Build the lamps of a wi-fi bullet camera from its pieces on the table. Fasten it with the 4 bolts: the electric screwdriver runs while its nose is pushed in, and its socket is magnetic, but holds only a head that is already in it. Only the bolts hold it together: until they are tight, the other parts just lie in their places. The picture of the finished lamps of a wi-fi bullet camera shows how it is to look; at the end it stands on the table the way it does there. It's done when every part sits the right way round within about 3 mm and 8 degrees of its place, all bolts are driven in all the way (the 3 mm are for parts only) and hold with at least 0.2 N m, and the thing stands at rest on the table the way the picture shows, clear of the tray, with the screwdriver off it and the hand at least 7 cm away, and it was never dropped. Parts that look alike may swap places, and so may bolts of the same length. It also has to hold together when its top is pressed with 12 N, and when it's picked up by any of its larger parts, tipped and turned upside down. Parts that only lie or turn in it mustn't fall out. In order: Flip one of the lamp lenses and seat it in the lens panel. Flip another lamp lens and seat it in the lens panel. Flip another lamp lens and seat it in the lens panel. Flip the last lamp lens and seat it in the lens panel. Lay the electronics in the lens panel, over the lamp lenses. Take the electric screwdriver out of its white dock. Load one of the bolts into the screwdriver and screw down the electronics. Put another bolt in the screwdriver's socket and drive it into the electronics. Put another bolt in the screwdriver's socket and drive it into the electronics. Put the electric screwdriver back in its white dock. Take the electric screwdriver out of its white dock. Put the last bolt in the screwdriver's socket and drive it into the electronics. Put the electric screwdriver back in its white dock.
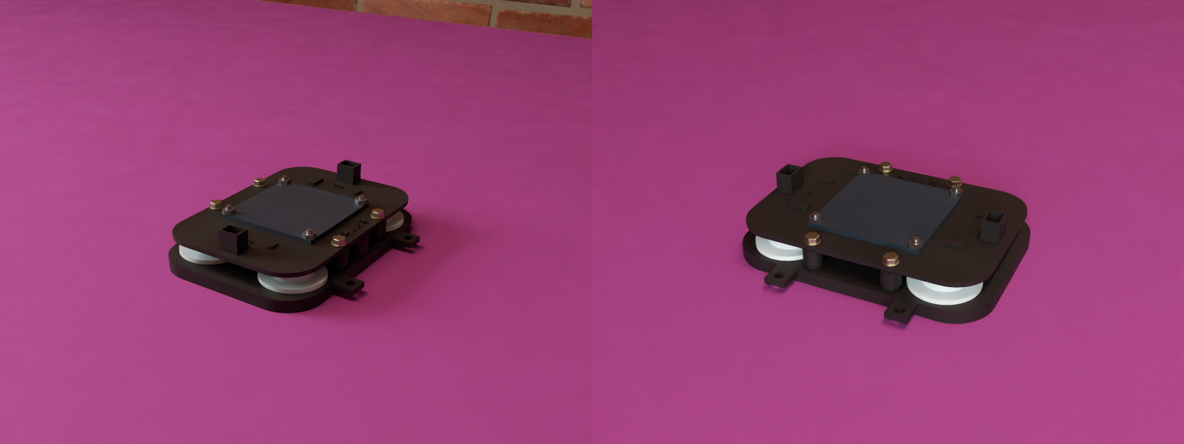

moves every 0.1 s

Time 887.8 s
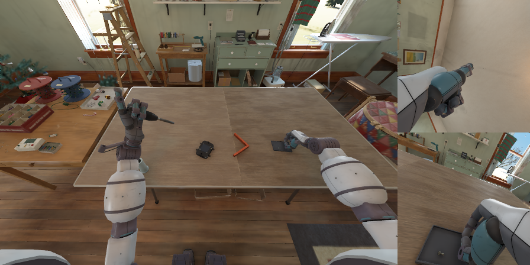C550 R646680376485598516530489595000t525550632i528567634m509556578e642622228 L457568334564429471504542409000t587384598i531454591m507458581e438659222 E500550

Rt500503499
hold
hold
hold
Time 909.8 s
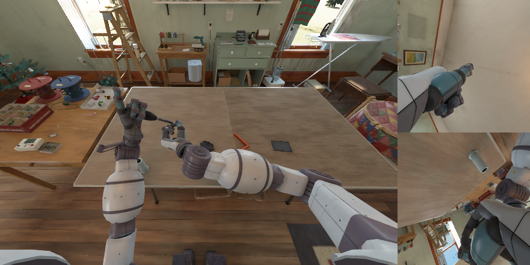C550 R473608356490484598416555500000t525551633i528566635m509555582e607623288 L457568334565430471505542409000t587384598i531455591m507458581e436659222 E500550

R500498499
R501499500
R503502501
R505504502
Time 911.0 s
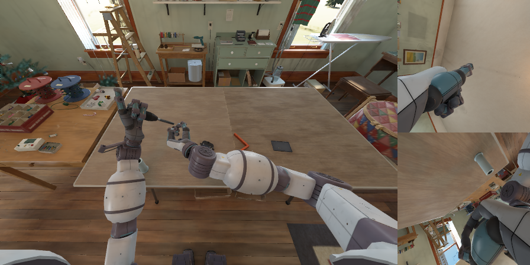C550 R477612358490484598416554500000t524552633i528565635m509556581e612623285 L457568334564429471504542409000t587384598i531455591m507459580e437659222 E500550

Rm500500498
Lm500498495
Rm500500499
hold
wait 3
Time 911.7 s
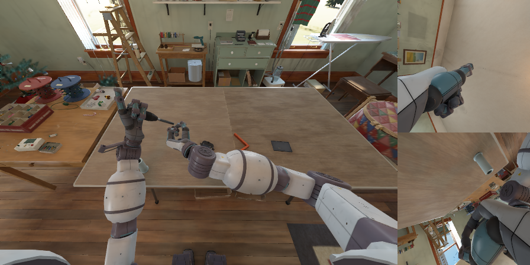C550 R477612358490484598416554500000t524552633i528565635m509556579e612623285 L457568334564429471504542409000t587384598i531455591m507459580e438659222 E500550

hold
hold
hold
hold
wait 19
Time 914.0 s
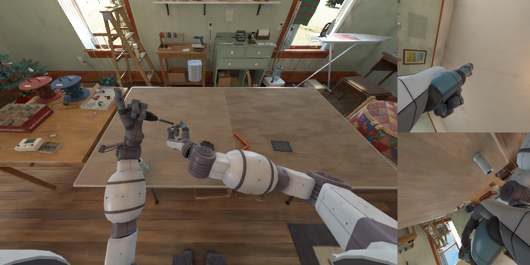C550 R477612358490484598416554500000t524552633i528565635m509556579e612623285 L457568334564429471504542409000t587384598i531455591m507459580e438659222 E500550

hold
hold
hold
hold
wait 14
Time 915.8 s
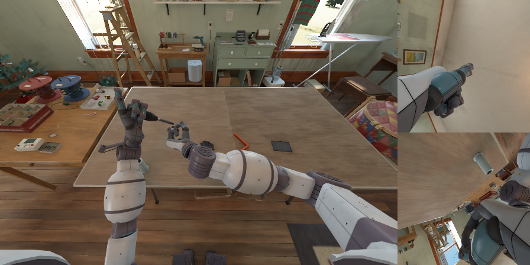C550 R477612358490484598416554500000t524552633i528565635m509556579e612623285 L457568334564429471504542409000t587384598i531455591m507459580e438659222 E500550

hold
hold
hold
hold
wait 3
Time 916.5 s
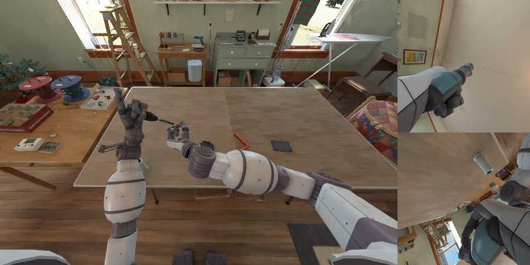C550 R477612358490484598416554500000t524552633i528565635m509556579e612623285 L457568334564429471504542409000t587384598i531455591m507459580e438659222 E500550

hold
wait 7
Rt501508496i501494497m500500502
R501500500499500500500t502512493i502490494
R502501500497501501500t501509497i501493498m500499503
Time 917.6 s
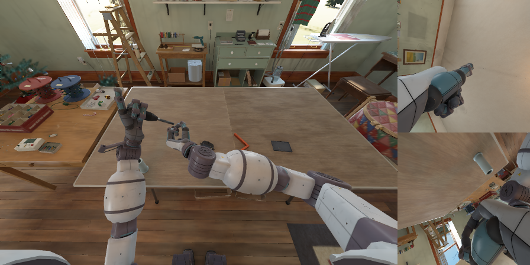C550 R477612358490484598416554500000t524552633i528565635m509556580e612622285 L457568334564429471504542409000t587384598i531455591m507459580e438659222 E500550

R503503501495503503500t500494508i498508509m500500502
R505506501491505505500t498473516i495525515m500499508
R509507502488506506500t498466515i494534514m500499506
R511507503486507506500t498470509m500500508
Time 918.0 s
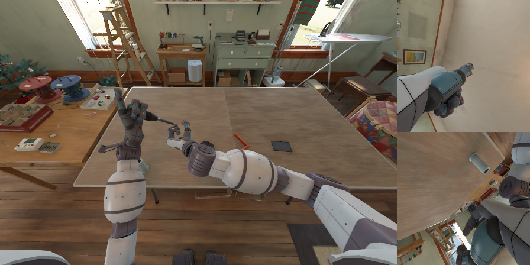C550 R480615359496496600413549499022t522529649i523588650m509554587e611624284 L457568334564429471504542409000t587384598i531455591m507459580e438659222 E500550

R511509503485508506500i498515503m500500506
R510509503484508507500t500494501
R510510503484508507500
R510509503485508507500t499498500
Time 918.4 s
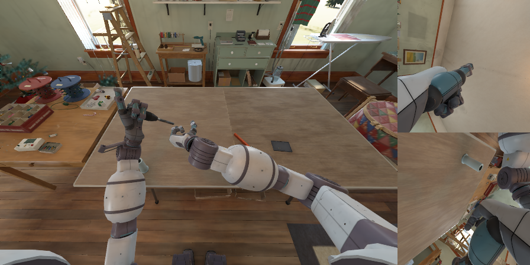C550 R485620360507519598408539499044t522514652i521603653m509554593e609625284 L457568334564429471504542409000t587384598i531455591m507459580e438659222 E500550

R510509504485508507500t499498500
R510509504484507507500t500498500
R511510504484507507500
R513510504485508507500
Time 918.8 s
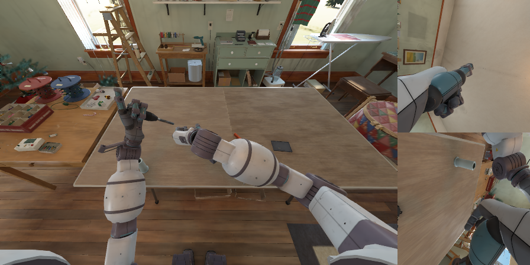C550 R489624361513539591405531500046t521513652i521603653m509554593e608626284 L457568334564429471504542409000t587384598i531455591m507459580e438659222 E500550

R513509504485508507500
R512509505485508507500
R511509505485508507500
R511510505484508507500
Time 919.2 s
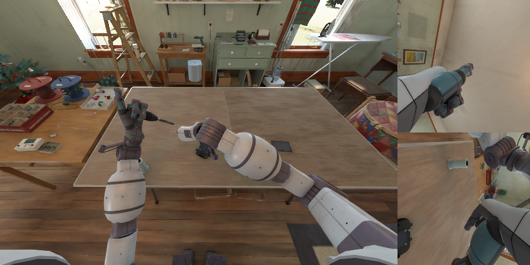C550 R495630362518562576402520507046t522512652i521603653m509554593e608626283 L457568334564429471504542409000t587384598i531455591m507459580e437659222 E500550

R512509506484507507500
R512509506485507507500
R512510506485508507500
R511510506485508507500
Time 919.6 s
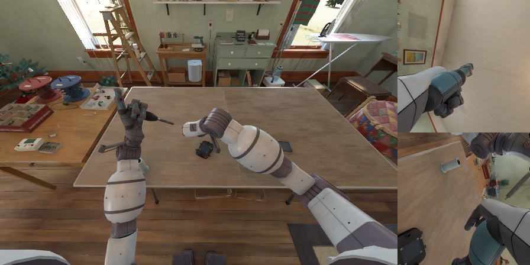C550 R500635364518580557402512514046t522512652i521603653m509554593e608626283 L457568334564429471504542409000t587384598i531455591m507459580e437659222 E500550

R511510506485508507500
R511510506484508507500 L501500500
R512509505484507507500 L502501500
R512508506485507507500 L507505503499500502500
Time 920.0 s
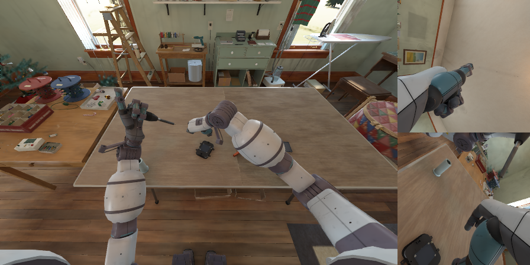C550 R505639365514593535403506523046t522512652i521603653m509554593e608627283 L457568334564429471504542409000t587384598i531455591m507459580e438659222 E500550

R512507506485508507500 L513511508498500505500
R512507506485508507500 L520517512497500507500
R512507506485507507500 L527522516496500509500
R512508506485507507500 L532526517495499510500
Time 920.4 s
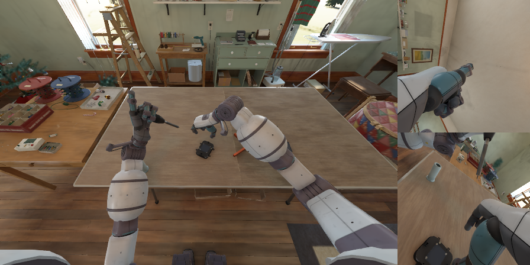C550 R510643367506599512406502533046t522512652i521603653m509554593e608627282 L466576339570434474501537407000t587384598i531455591m507459580e436659222 E500550

R512508506485508507500 L535528517495499511500
R513509506485508507500 L535529518495499512500e487498504
R514509506485508507500 L535529519494499512500
R513509507485507507500 L535528520494499512500e476496510
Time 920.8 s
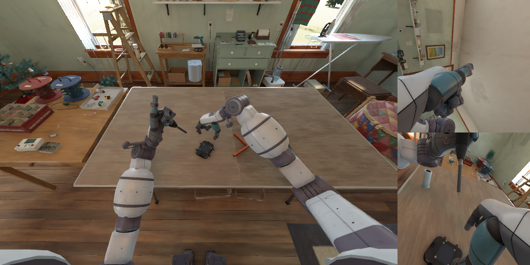C550 R515647369496599490410501543046t522512652i521603653m509554593e607628282 L481589347580443479496529404000t587384598i531455591m507459580e432658225 E500550

R513509506484507507500 L535527519494499513500e468494513
R513508507485508507500 L535526520494499514500i500500495
R514508506485508507500 L537524521494499513500
R514509505485507507500 L539523522493498514500e489496520
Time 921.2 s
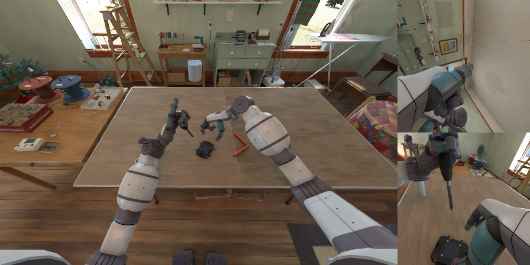C550 R520650370483593468415502553046t522512652i521603653m509554593e606628282 L497601356588456484492520402000t587384598i531455591m507459580e424656232 E500550

R515509505485507507500 L541519522493498514500m500498495
R514510505485508506500 L541518522494498514500
R513511506485508506500 L539519522494499514500e474487534
R512513506485507507500 L534521521494499513500
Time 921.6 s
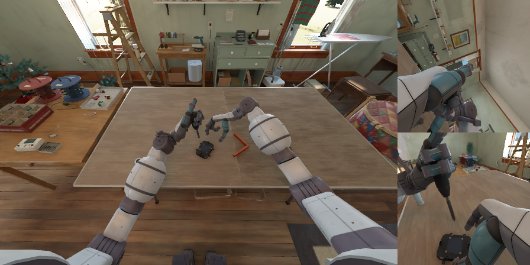C550 R525654372469581451421507561046t522512652i521603653m509554593e605629282 L515610366595471488490509401000t587384598i531455591m507459580e419653243 E500550

R512513505486507507500 L528524519494498512500
R510516503488506505500 L521525514496498510500i501500495
R508519502491505503500 L512524509498499506500
R505520501495503502500 L505522504
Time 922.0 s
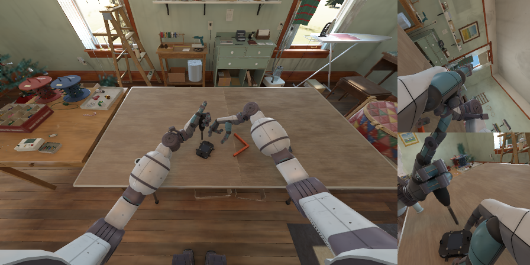C550 R529660373458568440426512566046t522512652i521603653m509554593e602630282 L524621372598481490490501400000t587384598i531455590m507459580e417651251 E500550

R502518501498501501500 L501519501500499502500
R500513500 L499513500500499502500
R500507499 L500506500
R501504499 L500502500500500502500
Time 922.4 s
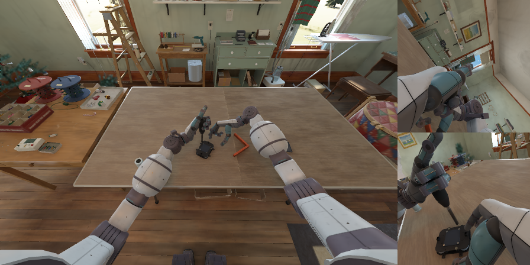C550 R530666373457567439426513566046t522512652i521603653m509554593e601631282 L524627372598482491491501400000t587384598i531455590m507459580e420652249 E500550

hold
hold
hold
hold
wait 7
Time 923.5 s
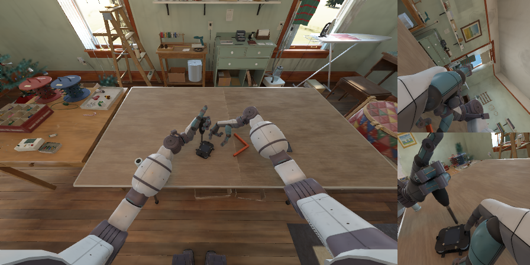C550 R530666373457567439426513566046t522512652i521603653m509554593e601631282 L524628372598483491491501400000t587384598i531455590m507459580e419652250 E500550

hold
hold
hold
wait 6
L500501498
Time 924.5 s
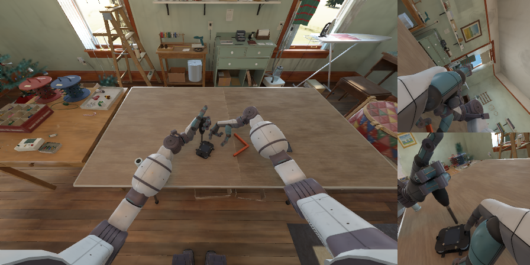C550 R530666373457567439426513566046t522512652i521603653m509554593e601631282 L524628372598483491491501400000t587384598i531455590m507459580e419652250 E500550

L500502497
L500503497
hold
L500501500
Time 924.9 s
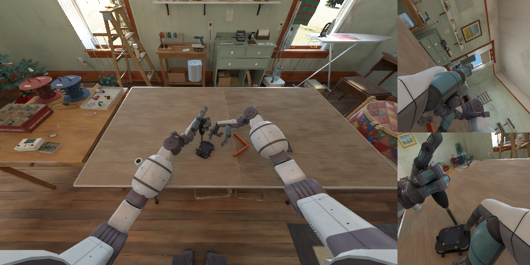C550 R530666373457567439426513566046t522512652i521603653m509554593e601631282 L524629371598483491491501400000t587384598i531455590m507459580e419652248 E500550

L500500500
hold
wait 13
L500500501
hold
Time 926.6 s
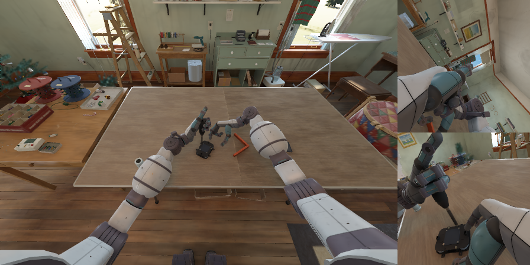C550 R530666373457567439426513566046t522512652i521603653m509554593e601631282 L524629372598483491491501400000t587384598i531455590m507459580e420652249 E500550

hold
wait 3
L499500499
hold
L500499500
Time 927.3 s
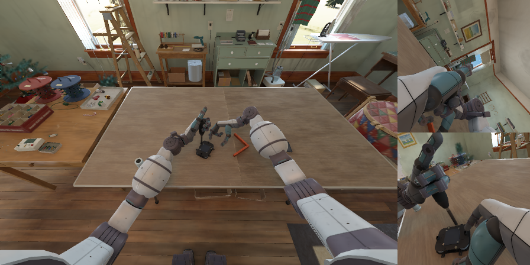C550 R530666373457567439426513566046t522512652i521603653m509554593e601631282 L524629371598483491491501400000t587384598i531455590m507459580e420652248 E500550

L501499500
L501500501
hold
L500499501
